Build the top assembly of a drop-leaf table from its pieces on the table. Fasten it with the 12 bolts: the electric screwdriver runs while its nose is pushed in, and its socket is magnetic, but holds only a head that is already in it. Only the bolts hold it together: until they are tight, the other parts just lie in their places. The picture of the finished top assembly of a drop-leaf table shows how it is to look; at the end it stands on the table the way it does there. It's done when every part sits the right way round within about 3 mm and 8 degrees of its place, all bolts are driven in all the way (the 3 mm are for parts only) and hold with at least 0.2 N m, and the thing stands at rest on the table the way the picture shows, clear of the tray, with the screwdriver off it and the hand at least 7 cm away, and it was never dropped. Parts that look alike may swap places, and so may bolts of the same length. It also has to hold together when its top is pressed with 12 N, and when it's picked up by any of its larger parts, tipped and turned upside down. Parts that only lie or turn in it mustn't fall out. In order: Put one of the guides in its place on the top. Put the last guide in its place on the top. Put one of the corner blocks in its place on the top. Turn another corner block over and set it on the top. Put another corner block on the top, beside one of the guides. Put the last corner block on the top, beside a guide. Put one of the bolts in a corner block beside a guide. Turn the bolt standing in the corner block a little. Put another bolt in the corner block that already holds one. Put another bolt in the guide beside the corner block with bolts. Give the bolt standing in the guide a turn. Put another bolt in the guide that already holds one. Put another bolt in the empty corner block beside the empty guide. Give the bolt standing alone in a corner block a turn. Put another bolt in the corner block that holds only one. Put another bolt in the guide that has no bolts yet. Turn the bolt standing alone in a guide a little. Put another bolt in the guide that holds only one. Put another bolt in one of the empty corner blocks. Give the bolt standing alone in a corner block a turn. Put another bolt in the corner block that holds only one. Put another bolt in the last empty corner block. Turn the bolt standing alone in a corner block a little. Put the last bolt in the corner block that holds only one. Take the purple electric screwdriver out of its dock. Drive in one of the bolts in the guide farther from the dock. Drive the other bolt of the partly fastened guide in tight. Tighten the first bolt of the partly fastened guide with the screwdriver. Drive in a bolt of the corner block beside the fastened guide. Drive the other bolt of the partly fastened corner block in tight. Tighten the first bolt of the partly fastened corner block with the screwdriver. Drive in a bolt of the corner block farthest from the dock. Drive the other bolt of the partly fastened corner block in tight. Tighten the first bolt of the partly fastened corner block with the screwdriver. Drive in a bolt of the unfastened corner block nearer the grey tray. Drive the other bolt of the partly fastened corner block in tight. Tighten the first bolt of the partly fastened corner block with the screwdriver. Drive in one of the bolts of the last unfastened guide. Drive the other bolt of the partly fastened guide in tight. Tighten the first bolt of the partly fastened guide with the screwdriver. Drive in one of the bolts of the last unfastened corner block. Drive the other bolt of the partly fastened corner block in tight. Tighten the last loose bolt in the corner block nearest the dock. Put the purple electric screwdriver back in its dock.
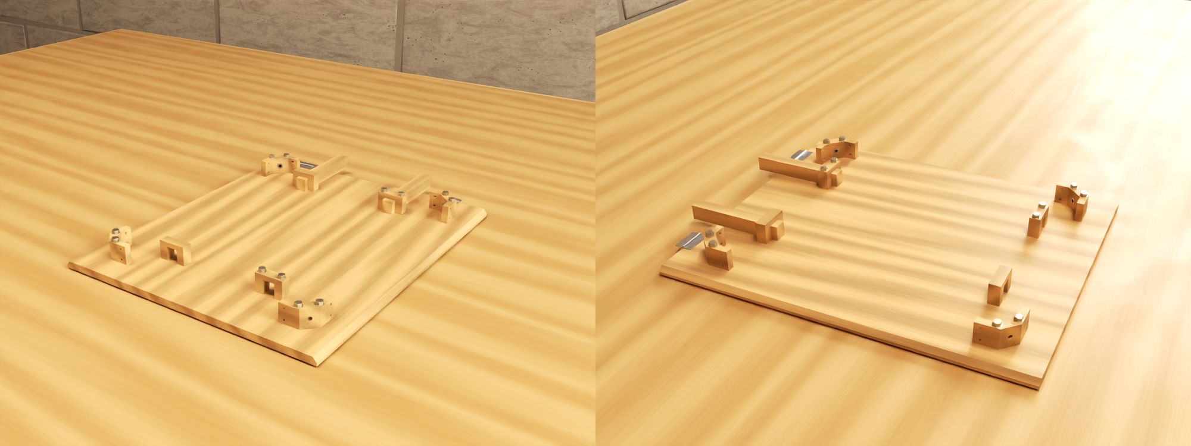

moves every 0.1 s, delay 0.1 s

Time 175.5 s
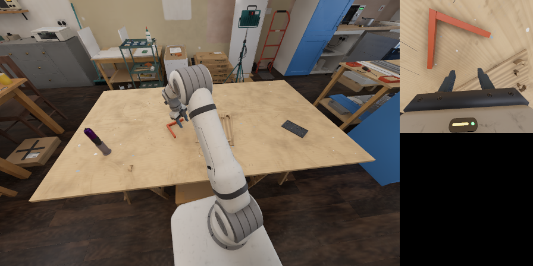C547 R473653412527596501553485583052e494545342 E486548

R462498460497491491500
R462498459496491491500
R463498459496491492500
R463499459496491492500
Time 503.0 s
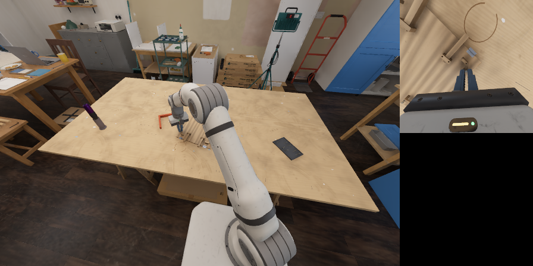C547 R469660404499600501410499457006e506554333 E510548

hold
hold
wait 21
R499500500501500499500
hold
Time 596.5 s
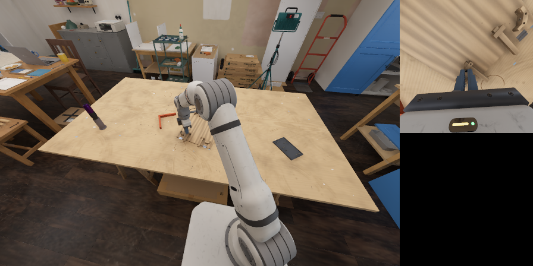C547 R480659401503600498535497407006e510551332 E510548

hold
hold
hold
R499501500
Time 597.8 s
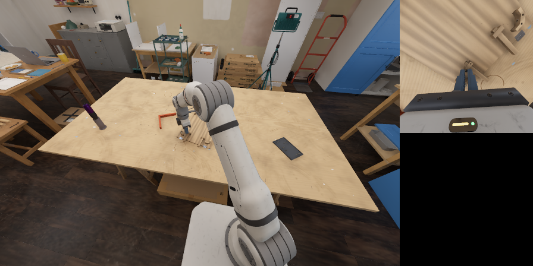C547 R480659401507600497535495407006e509551332 E510548

hold
R499501500
hold
R499501499
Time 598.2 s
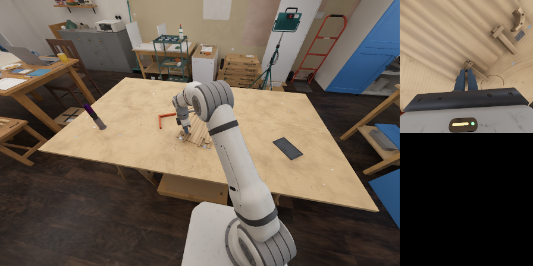C547 R479660401507600497535494407006e509552332 E510548

hold
R500501499
R501501499
R501501500
hold
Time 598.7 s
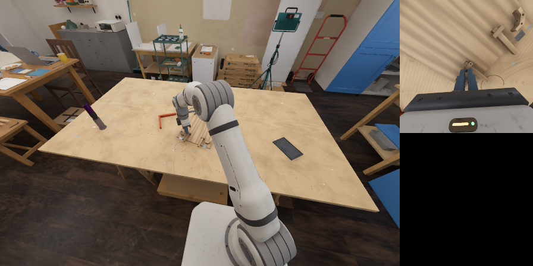C547 R480659401507600497535495407006e509551332 E510548

R501501501
R500502501
hold
R500502500
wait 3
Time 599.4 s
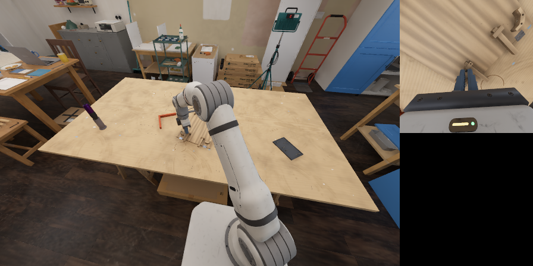C547 R480660401507600497535495407006e509552332 E510548

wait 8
R500501500
R500500500
hold
R500501500
hold
R500501501
hold
R501501500
hold
R501501499
R500501499
hold
R499501499
hold
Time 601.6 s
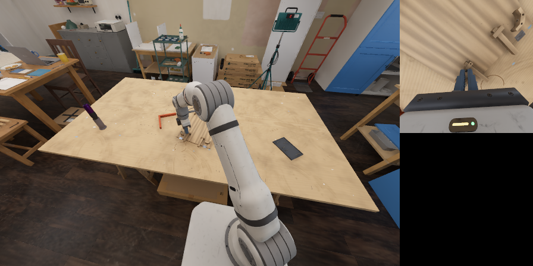C547 R480660401507600497535495407006e509551332 E510548

R499501500
R499501501
R500501501
R501501501
hold
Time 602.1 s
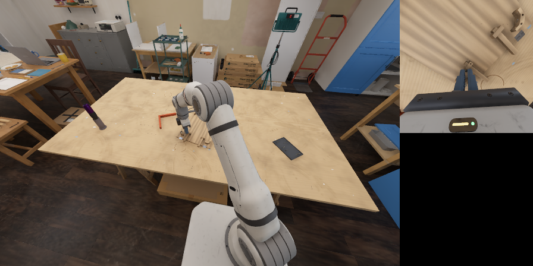C547 R480660401507600496535494407006e509552332 E510548

R502501500
R501501499
R501501498
R500502498
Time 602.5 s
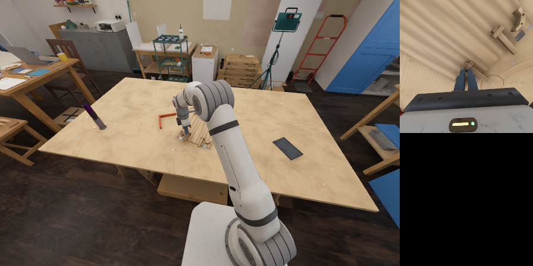C547 R480659401506600497535495407006e509551332 E510548

R499502499
R498502500
R498502501
R499502501
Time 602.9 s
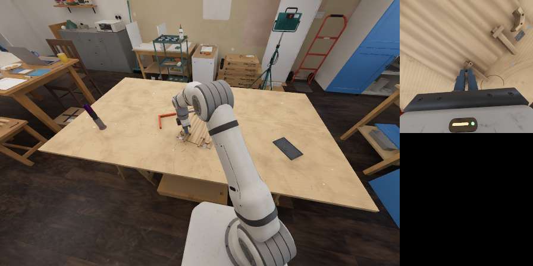C547 R480660401507600497535495407006e509552332 E510548

R500502502
hold
R500502500
hold
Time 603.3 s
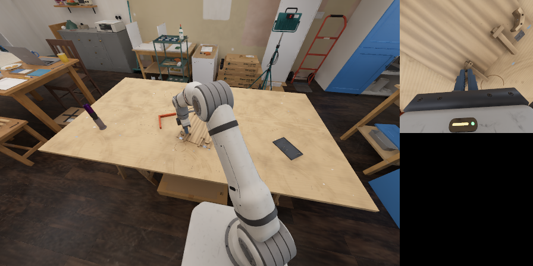C547 R480660401507600496535494407006e509552333 E510548

hold
hold
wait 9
R500502500499506500500
R500502501498513500500
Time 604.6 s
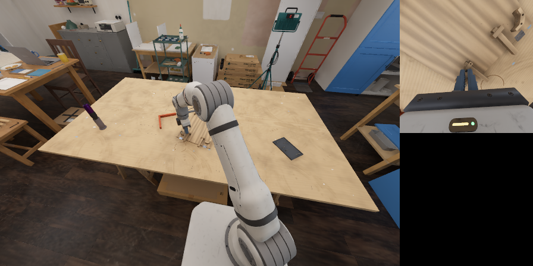C547 R480660401507600497535494407006e509552332 E510548

R500502501498518500500
R500502501499520500500
R500502501500520500500
R500502501500520500500
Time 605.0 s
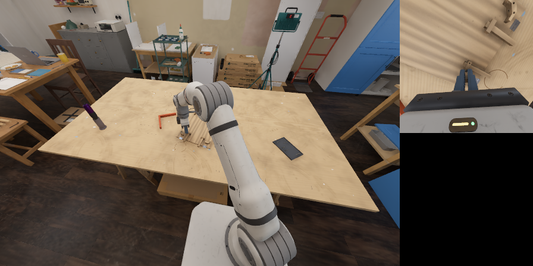C547 R480660401505600493514492401006e509553333 E510548

R500502501500520499500
R500502501500520499500
R500502501500520500500
R500502501500521500500
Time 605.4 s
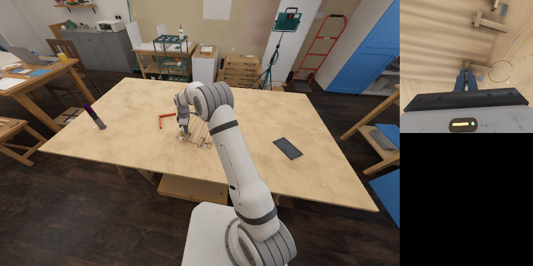C547 R480660402504600492487493401005e510554334 E510548

R500502501500521500500
R500502501500520500500
R500502501500520500500
R500502501500520500500
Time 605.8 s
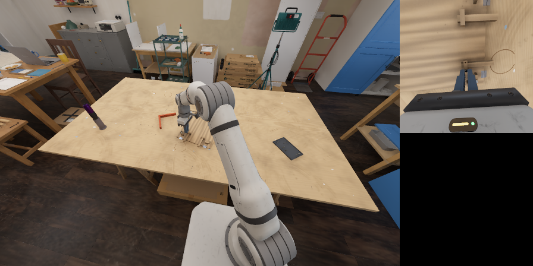C547 R480660402501600491460492409005e511554335 E510548

R500502501500520500500
R500502501500520500500
R500502501500520499500
R501502501499521499500
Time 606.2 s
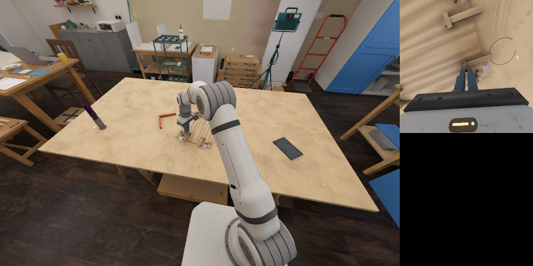C547 R480660402498600491439492421006e512553335 E510548

R501502501499521500500
R501502501500520500500
R501502500500520500500
R501502500500520500500
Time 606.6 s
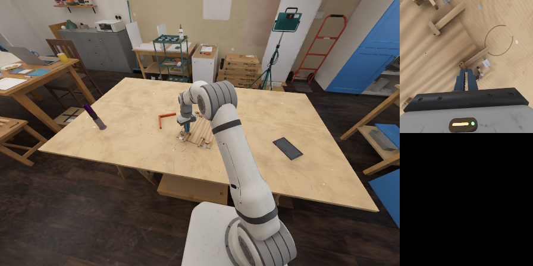C547 R480660403496600492417492444006e512553335 E510548

R501502500500520500500
R501502501500520500500
R501502501500520500500
R501502500500520500500
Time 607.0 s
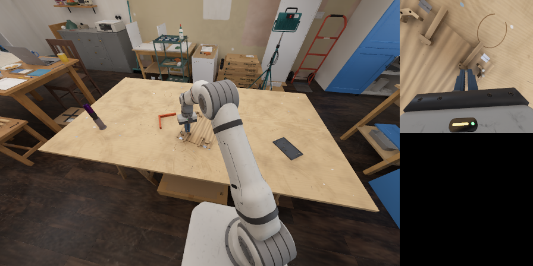C547 R480660403494600493405492469006e513552335 E510548

R501502500500520500500
R501502500500520500500
R501501500500520500500
R501501500500520500500
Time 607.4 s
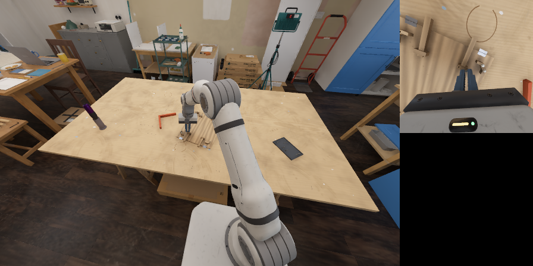C547 R481660403492600495401492493005e514551334 E510548

R501500500500515500500
R500499500
R500498500
hold
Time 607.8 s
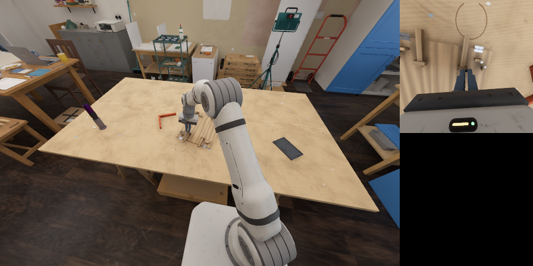C547 R481660403491600497402491516005e515550333 E510548

hold
hold
hold
hold
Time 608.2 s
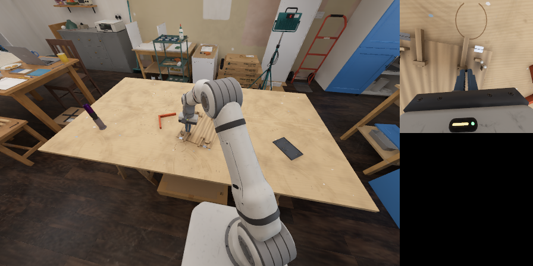C547 R481659403491600497402492516005e515550333 E510548

hold
hold
hold
hold
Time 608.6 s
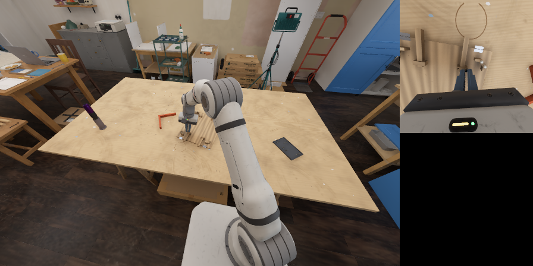C547 R481659403491600497402492516005e515550333 E510548

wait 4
R500500500
R500501500
hold
R500500500500500500514
R500500500500500500505
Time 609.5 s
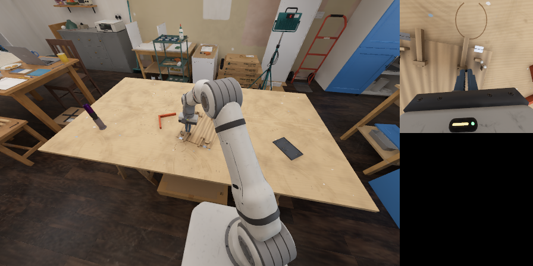C547 R481660403491600497402491516005e515550334 E510548

hold
R500500499
hold
hold
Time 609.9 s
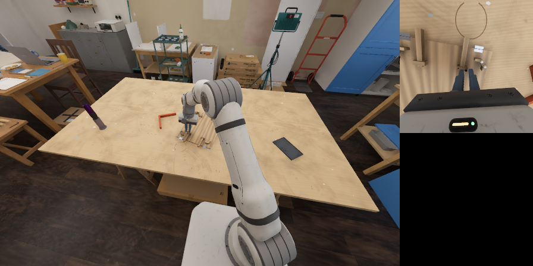C547 R481660403491600497402491516010e515550334 E510548

R500500500
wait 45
R501498500
R504492499500501499500
R512486498500502498500
R529488496502505496500
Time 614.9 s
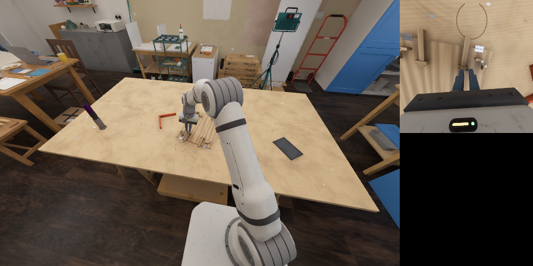C547 R482659403491600497402492516010e515550333 E510548

R546494494504508494500
R556498492505510492500
R559498491505510492500
R560498492505510492500
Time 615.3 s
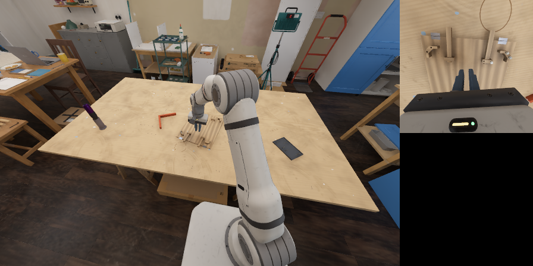C547 R500656400500600503404499527010e522543329 E510548

R560498492505510492500
R560498493506510492500
R560499492506509492500
R560499492507509493500
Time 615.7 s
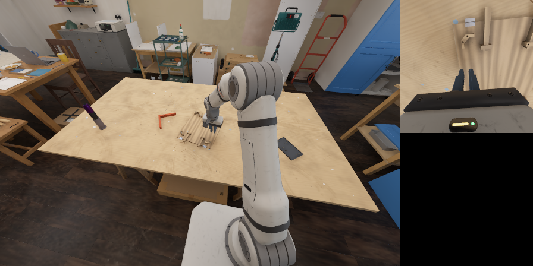C547 R522655398510599509408506539010e531536324 E510548

R559499492507510493500
R560498493507510493500
R560498493507510493500
R560498493507510493500
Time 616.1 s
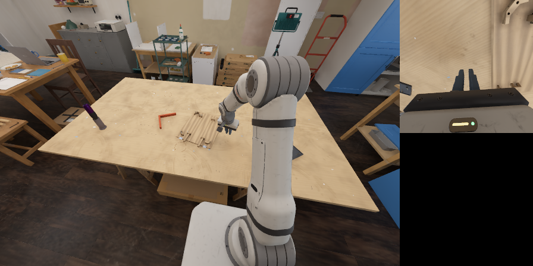C547 R546655394520597516415509552010e539532320 E510548

R559498493508509493500
R559497493508509493500
R559498492508509494500
R559498492509509494500
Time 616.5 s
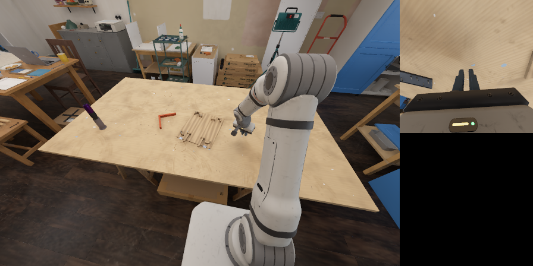C547 R573654391533592523425510565010e548530317 E510548

R559498492509509494500
R559497492509509494500
R559498492509509494500
R559499493510509494500
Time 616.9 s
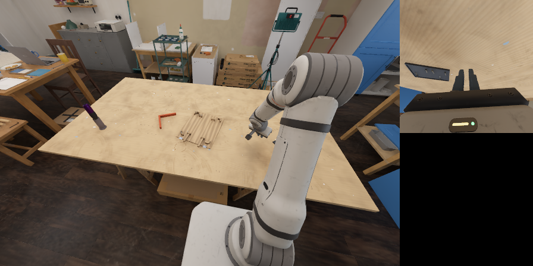C547 R597654388542586529434507575010e557530315 E510548

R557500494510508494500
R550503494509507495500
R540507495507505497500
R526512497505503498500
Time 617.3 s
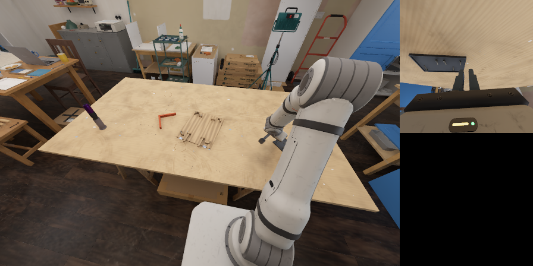C547 R617654385551579534442502581010e566532315 E510548

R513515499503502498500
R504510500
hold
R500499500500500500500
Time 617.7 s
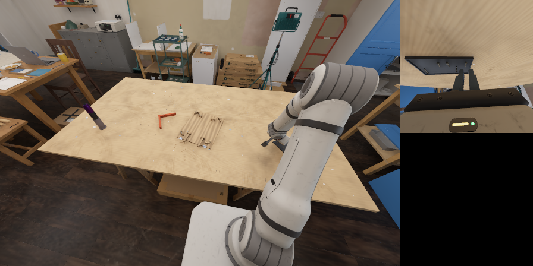C547 R624659384554576536445499583010e571535318 E510548

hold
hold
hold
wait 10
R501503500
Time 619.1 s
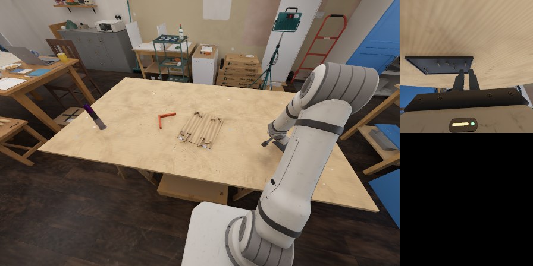C547 R624659384553576536445499583010e571535318 E510548

R501509501
R500512501500499500500
R499510501
R500506499
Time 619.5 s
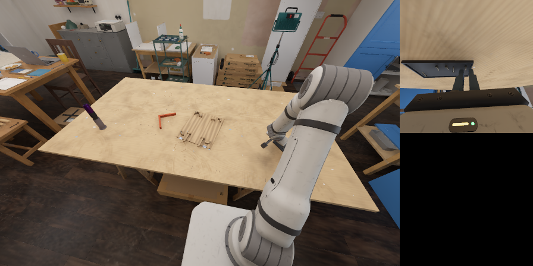C547 R624663385553576537444499583010e572537320 E510548

R501502498
R502501497
R501500498
R500501499
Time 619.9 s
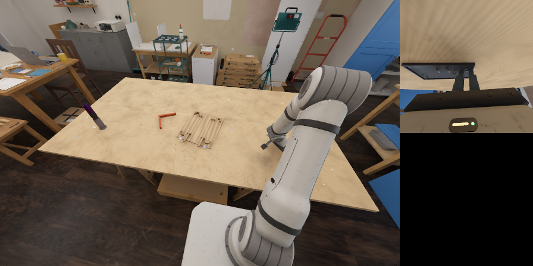C547 R624664384553576537444499583010e573538321 E510548

hold
R500502500
R500504500
R500504500
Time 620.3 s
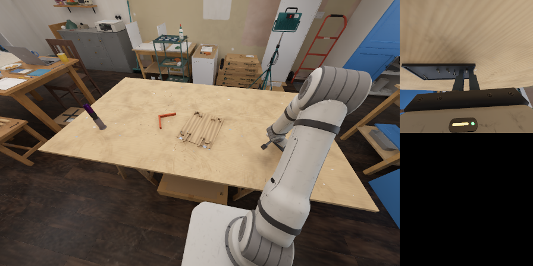C547 R624664384553576537444499583010e573538321 E510548

hold
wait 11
R500501500500500500489
hold
hold
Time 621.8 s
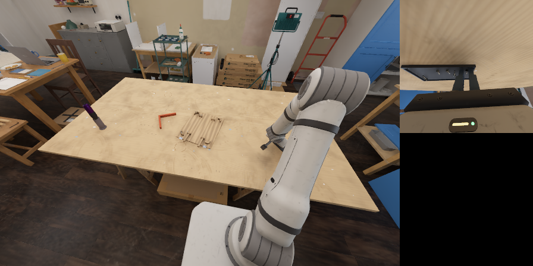C547 R624665384554576537444499583010e573539322 E510548

hold
hold
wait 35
R500497500
R498488500
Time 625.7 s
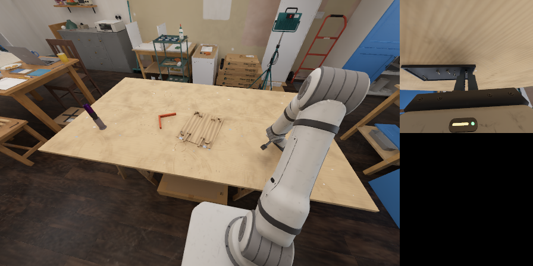C547 R624665384554576537444499583006e573539322 E510548

R489482502499501500500
R471482504498503500500
R456488507497504500500
R449493507496505500500
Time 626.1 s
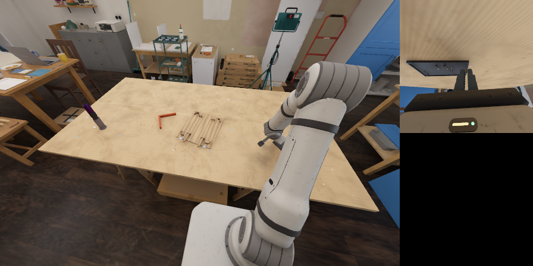C547 R617659385554577534446500584006e568535319 E510548

R447496507495505501500
R446497507495506503500
R446497506495507505500
R447498506494507507500
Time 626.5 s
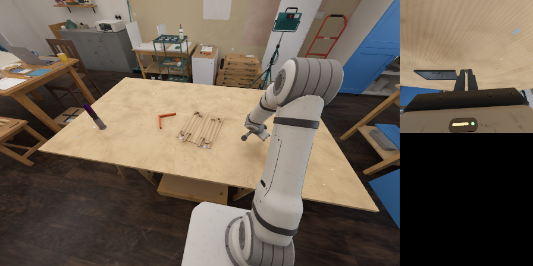C547 R595657388555580525453505588006e556533321 E510548

R446498506494507509500
R445498506493507511500
R444498506493508513500
R444499506493508515500
